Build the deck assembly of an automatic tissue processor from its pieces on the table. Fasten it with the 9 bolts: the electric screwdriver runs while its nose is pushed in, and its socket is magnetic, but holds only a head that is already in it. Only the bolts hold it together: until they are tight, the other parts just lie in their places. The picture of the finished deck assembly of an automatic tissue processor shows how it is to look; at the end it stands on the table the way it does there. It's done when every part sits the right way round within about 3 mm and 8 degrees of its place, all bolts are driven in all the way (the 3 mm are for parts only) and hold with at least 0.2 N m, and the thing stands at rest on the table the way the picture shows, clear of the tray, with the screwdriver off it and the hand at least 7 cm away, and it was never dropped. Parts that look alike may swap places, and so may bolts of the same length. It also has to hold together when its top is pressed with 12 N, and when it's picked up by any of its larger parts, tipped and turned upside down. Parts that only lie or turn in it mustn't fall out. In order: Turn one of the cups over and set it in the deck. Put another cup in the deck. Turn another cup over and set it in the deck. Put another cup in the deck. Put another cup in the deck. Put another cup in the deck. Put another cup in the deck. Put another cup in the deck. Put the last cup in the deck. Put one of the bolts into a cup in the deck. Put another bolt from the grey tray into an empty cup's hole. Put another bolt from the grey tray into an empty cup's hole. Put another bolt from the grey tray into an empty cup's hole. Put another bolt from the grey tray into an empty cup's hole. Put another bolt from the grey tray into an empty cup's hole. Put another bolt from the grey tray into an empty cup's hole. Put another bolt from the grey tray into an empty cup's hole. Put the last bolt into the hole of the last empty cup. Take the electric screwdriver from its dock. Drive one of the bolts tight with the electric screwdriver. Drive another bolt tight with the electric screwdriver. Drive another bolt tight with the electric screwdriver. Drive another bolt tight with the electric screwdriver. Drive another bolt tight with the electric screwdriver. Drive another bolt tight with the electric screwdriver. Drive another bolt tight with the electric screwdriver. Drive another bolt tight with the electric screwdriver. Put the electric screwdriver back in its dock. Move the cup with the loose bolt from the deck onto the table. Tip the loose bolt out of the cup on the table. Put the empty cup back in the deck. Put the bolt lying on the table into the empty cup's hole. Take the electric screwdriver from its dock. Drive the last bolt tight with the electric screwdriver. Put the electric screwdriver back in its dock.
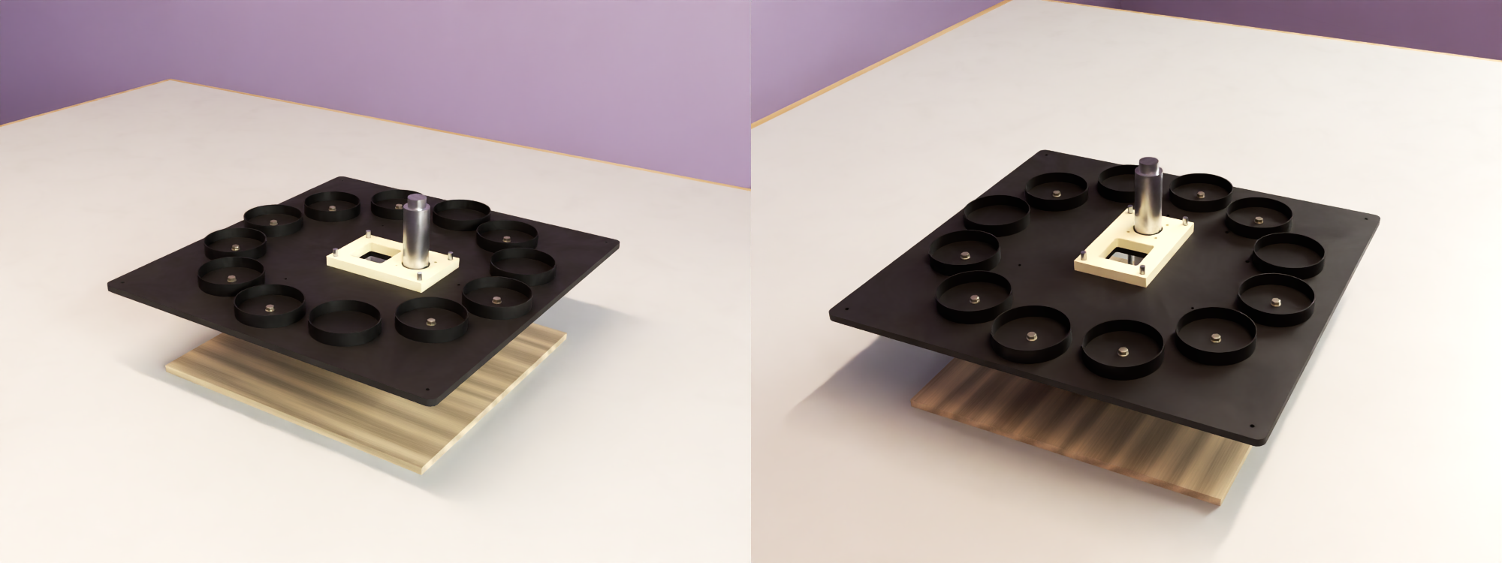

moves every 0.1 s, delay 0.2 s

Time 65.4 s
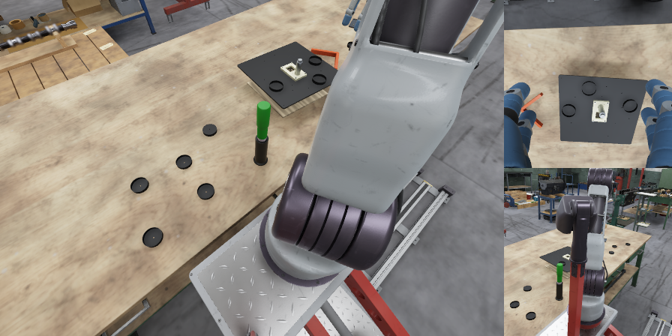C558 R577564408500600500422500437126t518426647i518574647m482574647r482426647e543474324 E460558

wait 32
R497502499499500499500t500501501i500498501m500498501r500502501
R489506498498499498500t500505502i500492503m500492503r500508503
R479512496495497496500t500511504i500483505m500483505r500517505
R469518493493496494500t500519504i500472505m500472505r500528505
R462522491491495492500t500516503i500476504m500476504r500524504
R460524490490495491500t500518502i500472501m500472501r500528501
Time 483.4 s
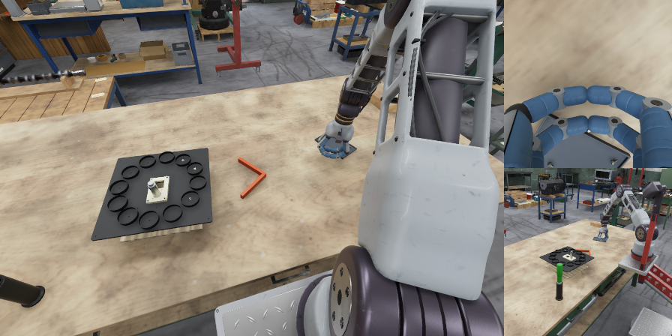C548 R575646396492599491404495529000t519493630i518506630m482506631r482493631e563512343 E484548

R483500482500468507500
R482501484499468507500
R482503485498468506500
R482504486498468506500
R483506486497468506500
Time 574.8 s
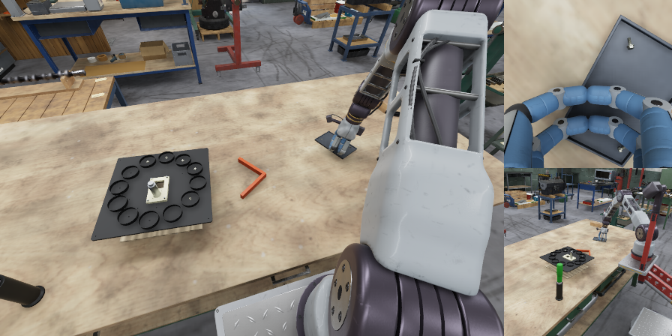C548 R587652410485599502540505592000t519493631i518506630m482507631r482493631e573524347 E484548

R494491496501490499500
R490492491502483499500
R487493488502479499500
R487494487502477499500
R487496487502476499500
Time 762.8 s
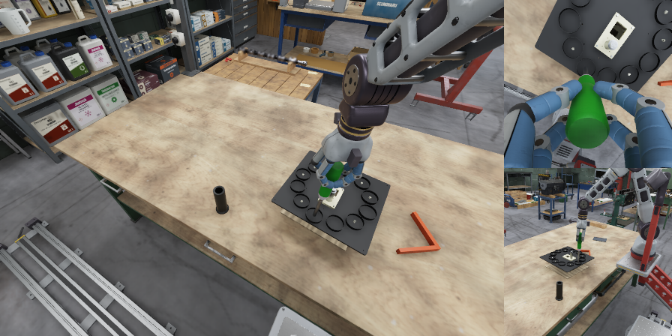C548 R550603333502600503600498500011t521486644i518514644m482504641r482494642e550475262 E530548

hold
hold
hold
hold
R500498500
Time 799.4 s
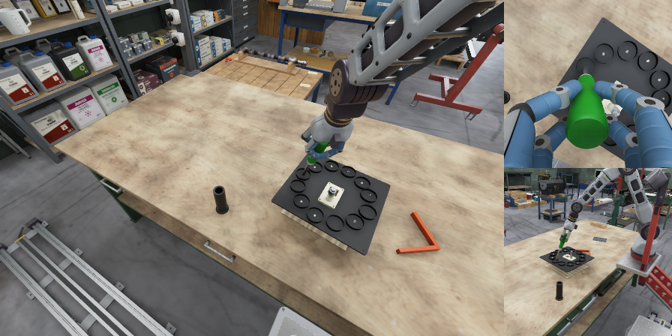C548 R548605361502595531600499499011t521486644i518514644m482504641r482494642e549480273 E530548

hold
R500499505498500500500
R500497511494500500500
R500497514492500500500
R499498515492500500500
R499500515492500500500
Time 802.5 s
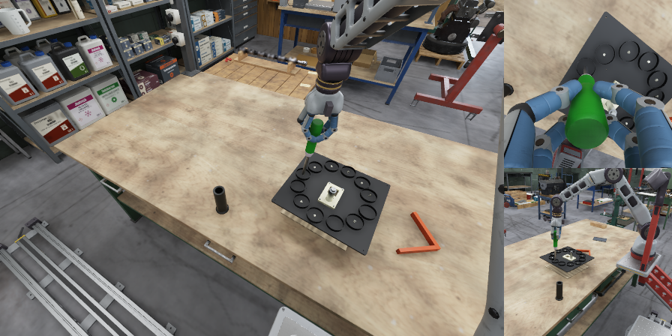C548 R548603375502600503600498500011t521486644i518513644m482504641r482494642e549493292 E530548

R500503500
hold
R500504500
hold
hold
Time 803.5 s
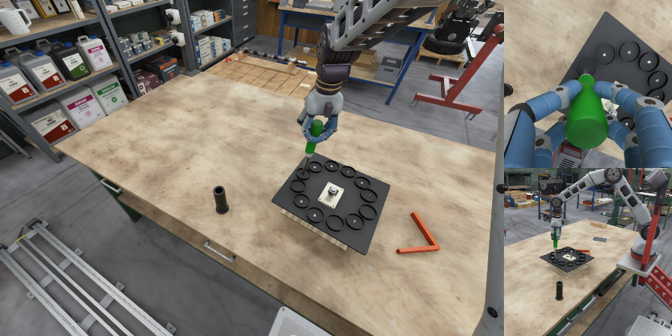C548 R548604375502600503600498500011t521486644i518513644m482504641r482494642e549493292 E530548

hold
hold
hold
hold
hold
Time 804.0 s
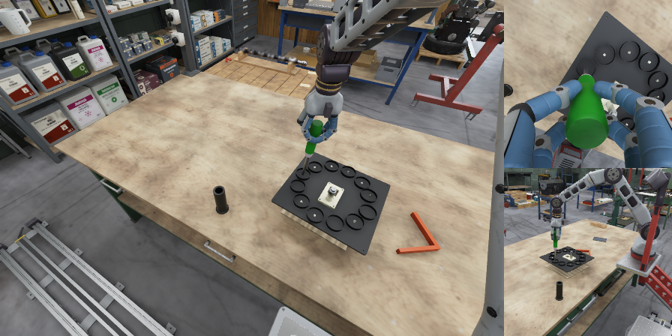C548 R548604375502600503600498500011t521486644i518513644m482504641r482494642e549493292 E530548

R500504500
hold
hold
hold
hold
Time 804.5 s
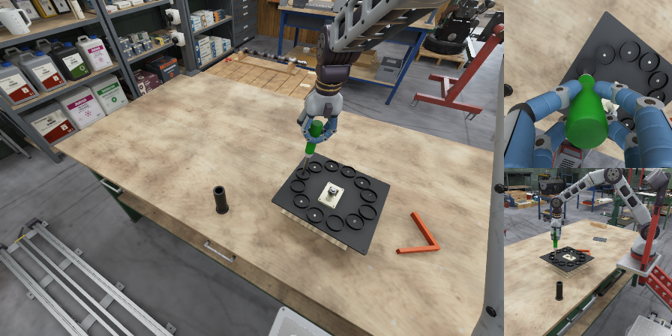C548 R548604375502600502600498500011t521486644i518513644m482504641r482494642e549494292 E530548

hold
R500504499
hold
hold
hold
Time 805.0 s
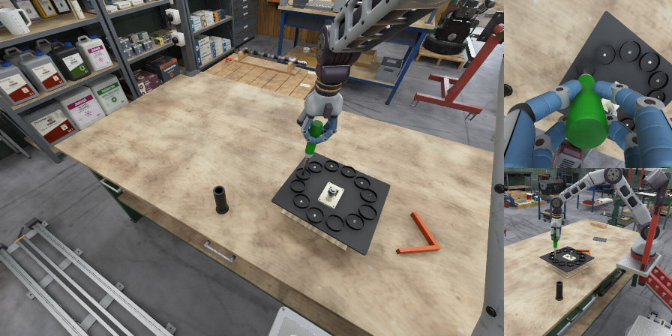C548 R548604375502600503600498500011t521486644i518513644m482504641r482494642e549494292 E530548

hold
hold
R500503500500500500500
hold
hold
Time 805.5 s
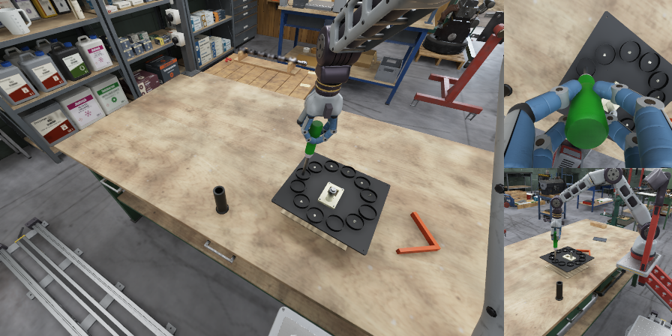C548 R548604375502600503600498500011t521486644i518513644m482504641r482495642e549494292 E530548

hold
hold
hold
hold
hold
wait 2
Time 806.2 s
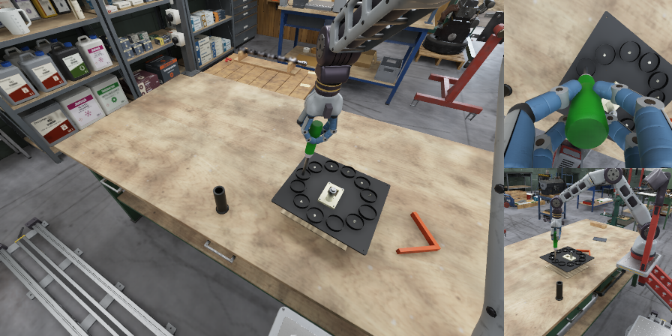C548 R548604375502600503600498500011t521486644i518513644m482504641r482495642e549494292 E530548

hold
hold
hold
hold
hold
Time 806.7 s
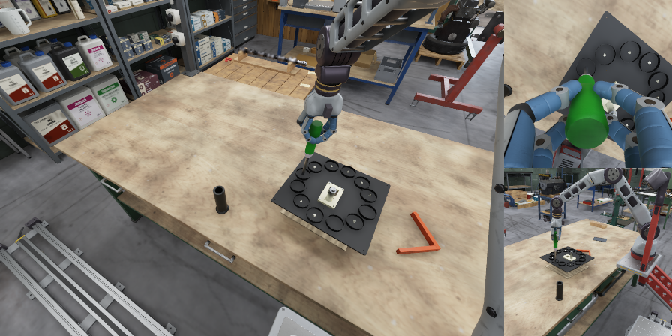C548 R548604375502600503600498500011t521486644i518513644m482504641r482495642e549494292 E530548

hold
hold
hold
hold
hold
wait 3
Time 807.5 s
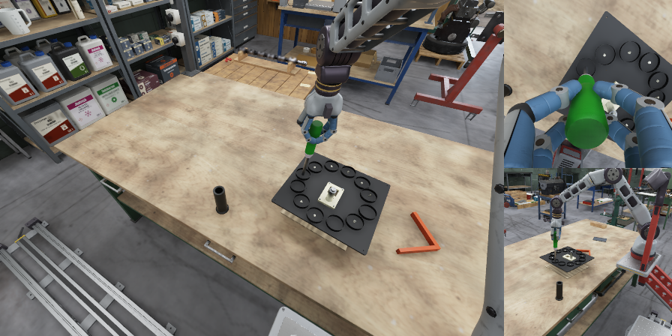C548 R548604375502600503600498500011t521486644i518513644m482504641r482495642e549494292 E530548

hold
hold
hold
hold
hold
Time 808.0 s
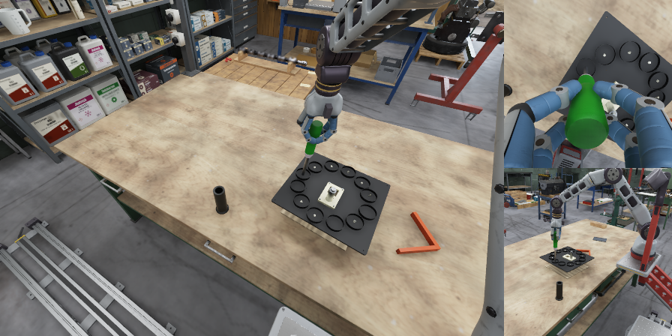C548 R548604375502600503600498500011t521486644i518513644m482504641r482495642e549494292 E530548

hold
hold
hold
hold
hold
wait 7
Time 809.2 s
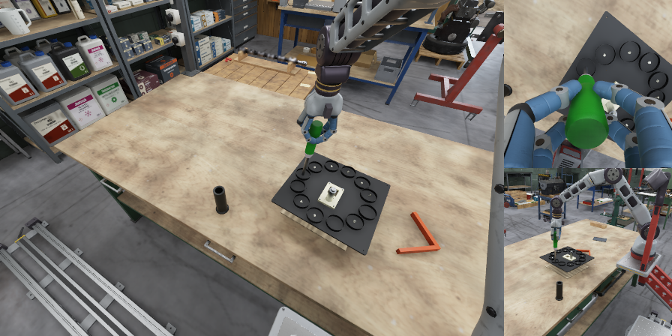C548 R548604375502600503600498500011t521486644i518513644m482504641r482495642e549494292 E530548

hold
hold
hold
hold
hold
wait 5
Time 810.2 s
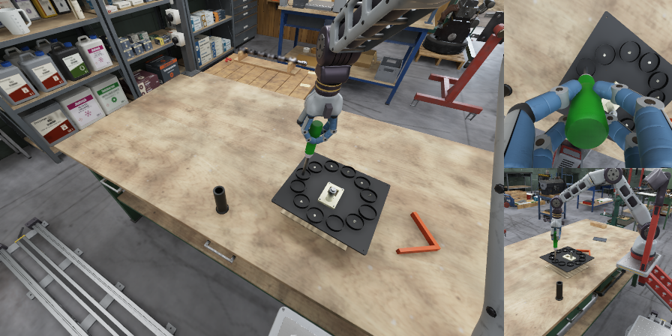C548 R548604375502600503600498500011t521486644i518513644m482504641r482495642e549494292 E530548

hold
hold
hold
hold
hold
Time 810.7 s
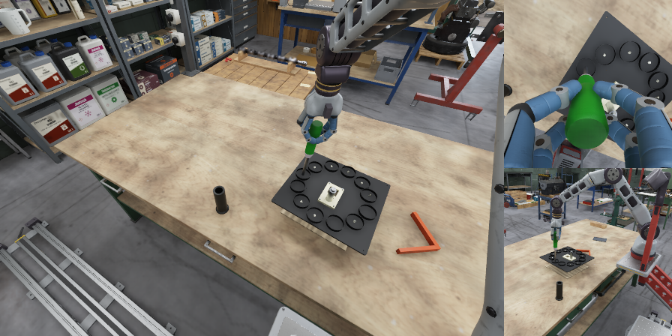C548 R548604375502600503600498500011t521486644i518513644m482504641r482495642e549494292 E530548

hold
hold
hold
hold
hold
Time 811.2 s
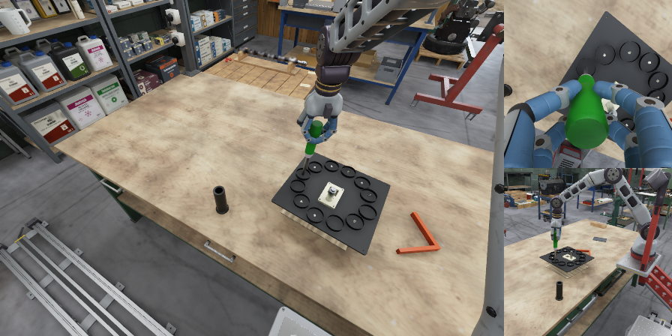C548 R548604375502600503600498500011t521486644i518513644m482504641r482495642e549494292 E530548

hold
hold
hold
hold
hold
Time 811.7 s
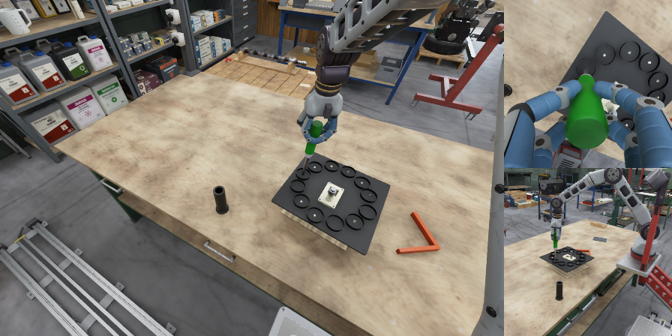C548 R548604375502600503600498500011t521486644i518513644m482504641r482495642e549494292 E530548

hold
hold
hold
hold
R500502500
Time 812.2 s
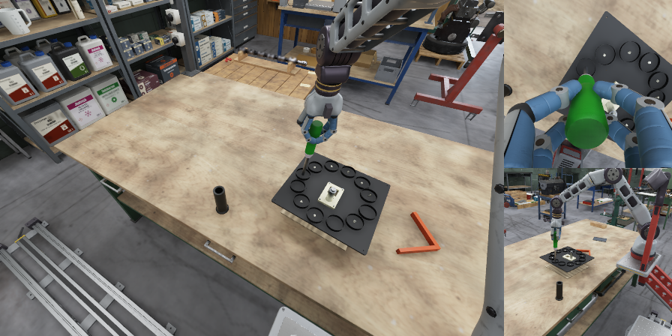C548 R548604375502600503600498500011t521486644i518513644m482504641r482495642e549494292 E530548

R500499500
R500495500
R500494500
R500493500
R499491500
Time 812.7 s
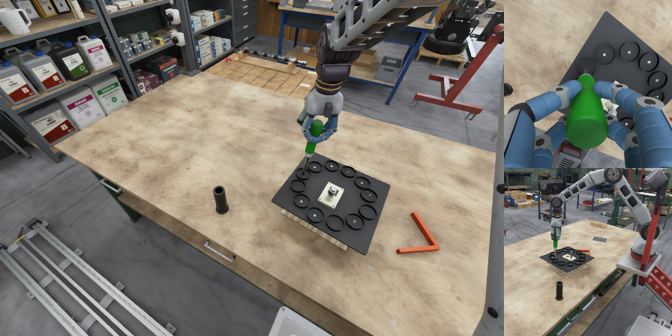C548 R548604375502600502600498500011t521486644i518513645m482504641r482495642e549493292 E530548

R500490500
R504489502
R511487504
R522490509
R530495513
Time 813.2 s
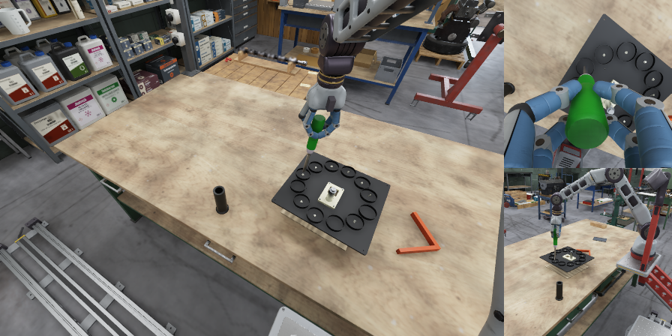C548 R549599375502600503600498500011t521486644i518513645m482504641r482495642e549492290 E530548

R526504511
R516508507
R508506504500500500500
hold
hold
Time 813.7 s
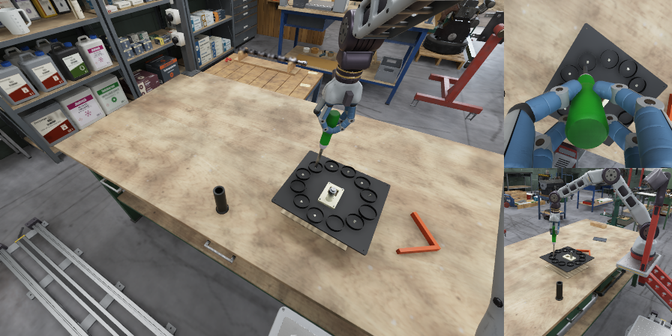C548 R560599380502600502600498500011t521486644i518513645m482504641r482495642e554495294 E530548

hold
hold
hold
hold
hold
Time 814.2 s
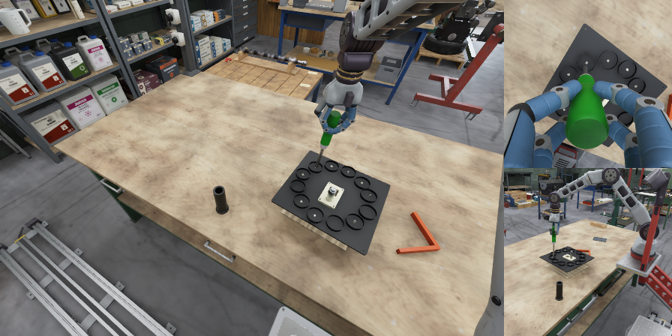C548 R561600380502600502600498500011t521486644i518513645m482504641r482495642e555496294 E530548

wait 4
R502499498500500501500
R508500496502500504500
R514501493504500507500
R517501491505500509500
R518502491505499510500
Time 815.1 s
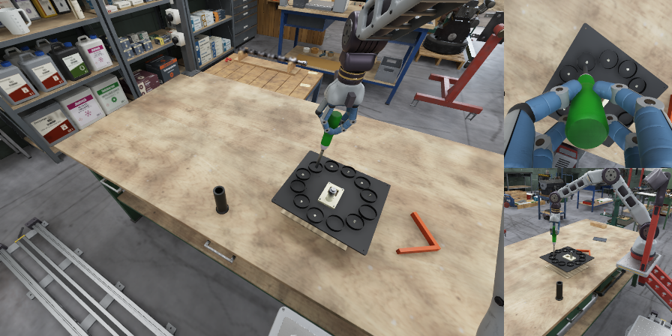C548 R562600380500600504600500500011t521486644i518513645m482504641r482495642e556495293 E530548

R520503491505499510500
R519504491504499509500
R516503492504499508500
R511502494503499506500
R506501497
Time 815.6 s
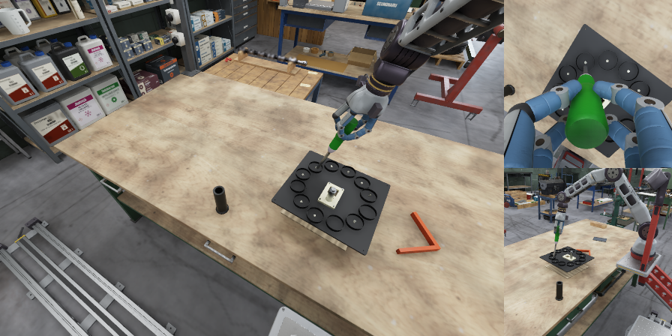C548 R571602375483598512598517502011t521486644i518513645m482504641r482495642e565492288 E530548

R501500499500500501500
hold
hold
hold
hold
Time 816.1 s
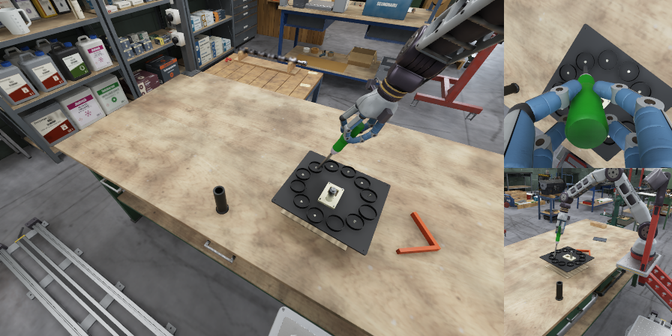C548 R574603374477596514597523503011t521486644i518513644m482504641r482495642e568492288 E530548

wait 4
R500499501501500500500
R499498502
R498498503501500500500
R497500503502500500500
R498501503
R498501503501501499500
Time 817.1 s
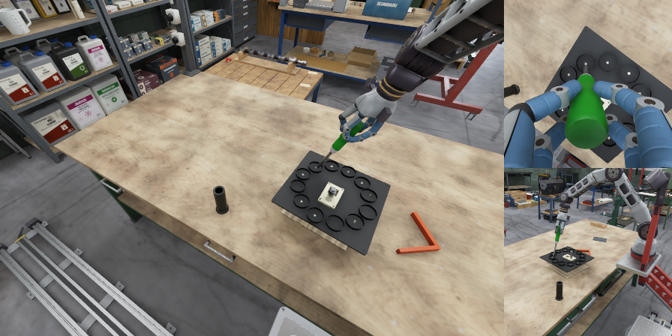C548 R573602375477596516597522504011t521486644i518513644m482504641r482495642e568492288 E530548

hold
R499500500501500500500
hold
R500499500
hold
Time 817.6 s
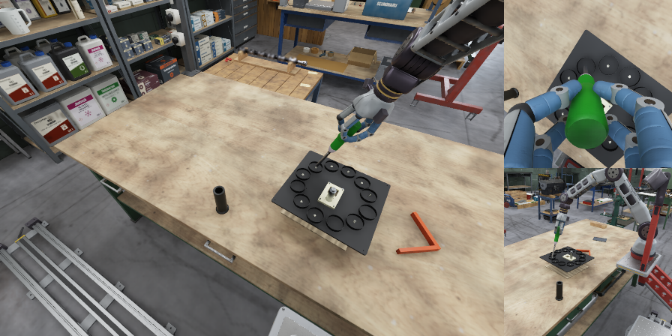C548 R572603376478596518598522503011t521486644i518513644m482504641r482495642e567492288 E530548

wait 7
R501500499
R501501499
hold
R500500500
R500500500
R500501500
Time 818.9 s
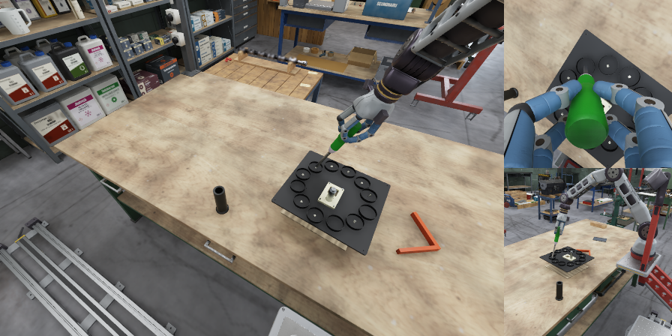C548 R573604376478596518598522503011t521486644i518513644m482504641r482495642e567492288 E530548

R500501500
R500501500
hold
R500500500
R500501500
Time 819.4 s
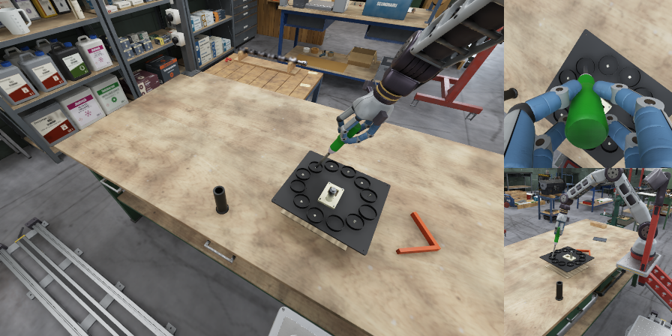C548 R573605376478596518598522503011t521486644i518513644m482504641r482495642e567492288 E530548

hold
hold
hold
R500500500
hold
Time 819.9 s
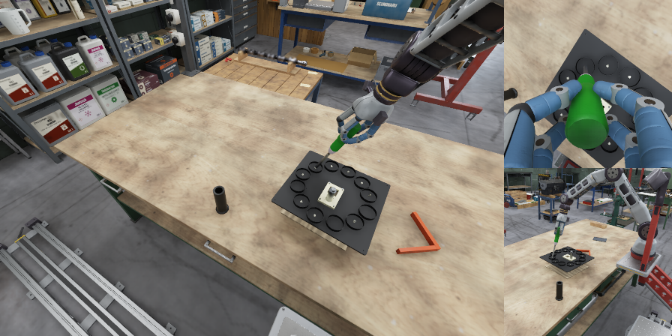C548 R573605376478596518598522503011t521486644i518513644m482504641r482495642e567492288 E530548

hold
hold
hold
hold
hold
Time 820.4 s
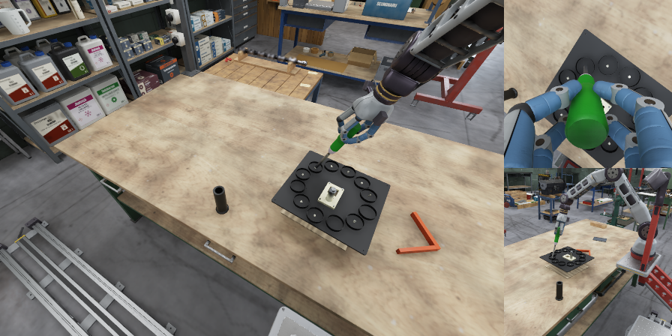C548 R573605376478596518598522503011t521486644i518513644m482504641r482495642e567492288 E530548

hold
hold
R500501500
R499503500
R499504501
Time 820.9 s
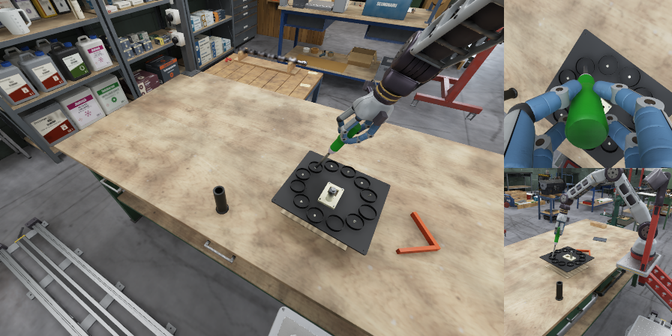C548 R573605376478596518598522503011t521486644i518513644m482504641r482495642e567492288 E530548

R499504501
hold
R499503500
hold
hold
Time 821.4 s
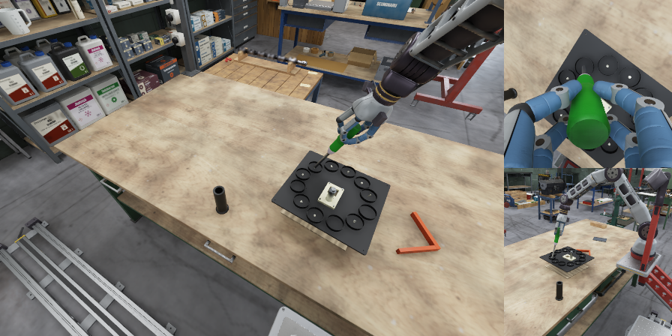C548 R573605376478596518598522503011t521486644i518513645m482504641r482495642e567492289 E530548

R499501500
R500500500
R500500500
R500500500
hold
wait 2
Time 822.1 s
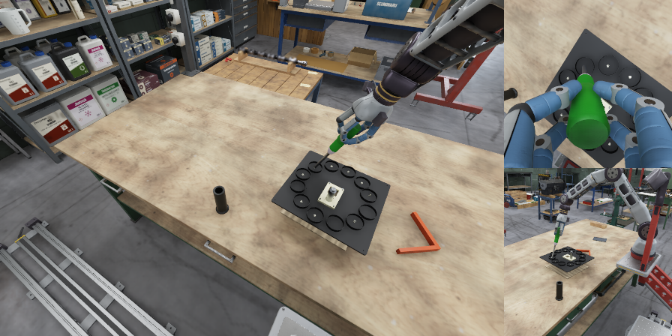C548 R573605376478596518598522503011t521486644i518513644m482504641r482495642e567492289 E530548

hold
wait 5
R501498500
R501495499
R502493499
R501493498
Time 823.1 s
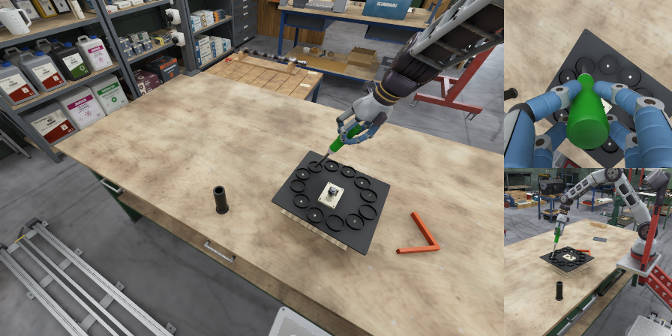C548 R573605376478596518598522503011t521486644i518513645m482504641r482495642e567492288 E530548

R501494495500500499500
R500496491499500498500
R499498492499500498500
R499499497
hold
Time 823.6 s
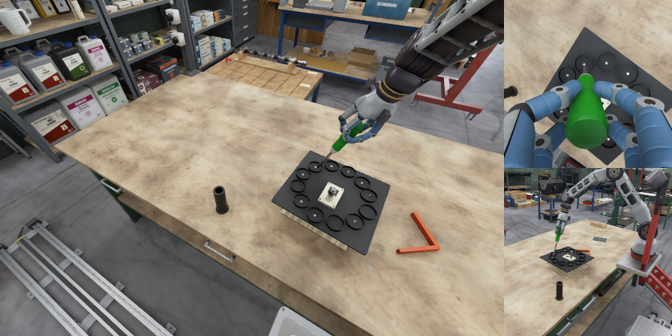C548 R573602373479596517598520503011t521486644i518513644m482504641r482495642e567490286 E530548

hold
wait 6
R499499500
R496498501500501498500
R493497502500501496500
R491497502500501496500
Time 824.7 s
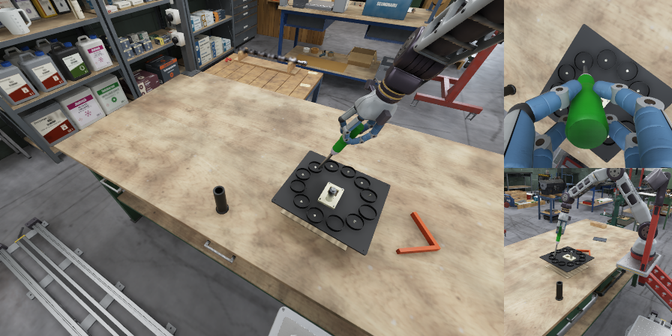C548 R573602372480597517598519503011t521486644i518513644m482504641r482495642e566490286 E530548

R491497502500501495500
R489497503501500494500
R487498504501501494500
R488500503500501495500
R489500503500501495500
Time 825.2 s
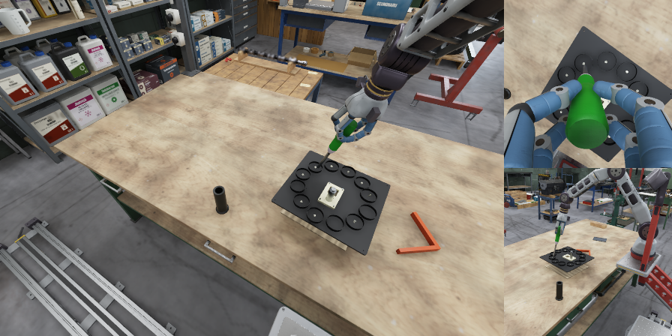C548 R569601374489598517599511502011t521486644i518513644m482504641r482495642e562489285 E530548

R491500502500500495500
R493499502500500496500
R496500501
hold
R499499500
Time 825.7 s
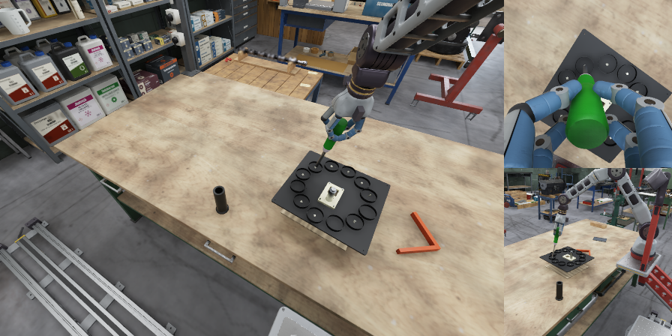C548 R563602375498598517600502500011t521486644i518513644m482504641r482495642e557489286 E530548

hold
R500499500
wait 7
R501500500
R501501500
hold
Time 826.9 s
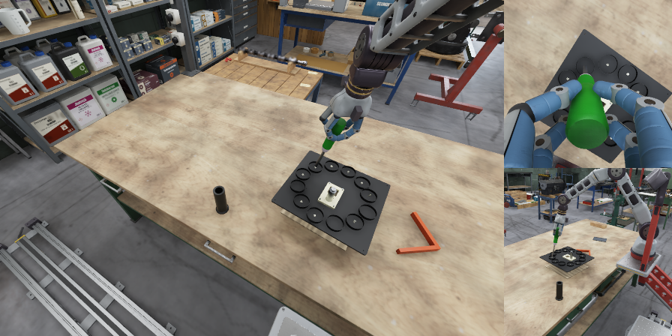C548 R563602376498598517600502500011t521486644i518513644m482504641r482495642e557489286 E530548

R500500499
R500500500
R500501500
hold
R500500499
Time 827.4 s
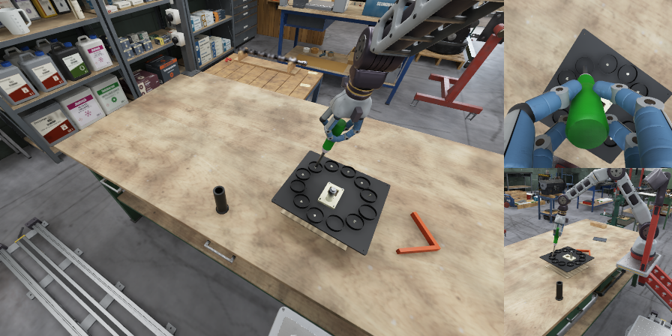C548 R563603375498598517600502500011t521486644i518513644m482504641r482495642e557489286 E530548

R500500500
R500501500
hold
hold
hold
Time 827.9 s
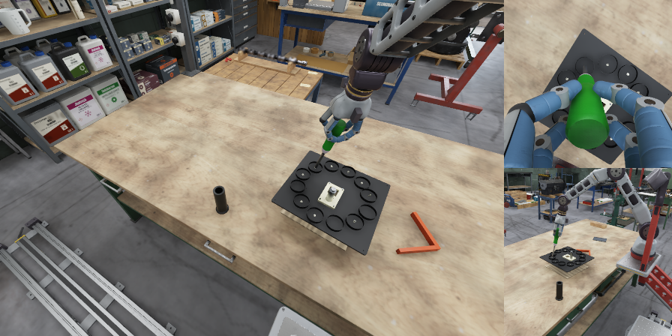C548 R563603375498598517600502500011t521486644i518513644m482504641r482495642e557489286 E530548

R500500500
hold
hold
hold
hold
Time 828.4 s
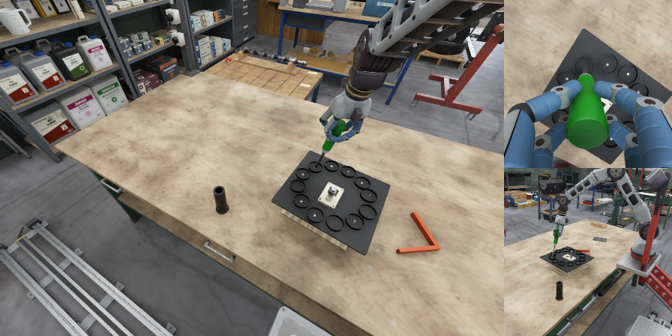C548 R563603375498598517600502500011t521486644i518513644m482504641r482495642e557489286 E530548

hold
hold
hold
hold
hold
R500502501
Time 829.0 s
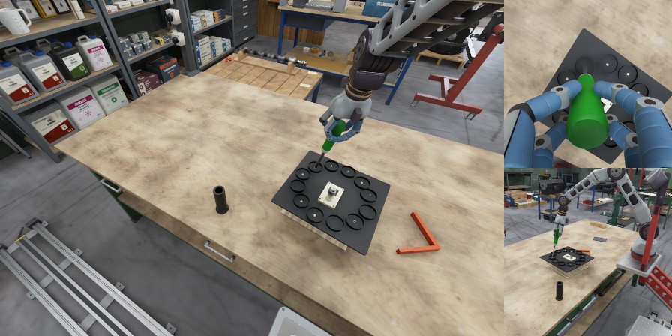C548 R563603375498598517600502500011t521486644i518513644m482504641r482495642e557489286 E530548

R500503501
R500504501
R499504500
hold
hold
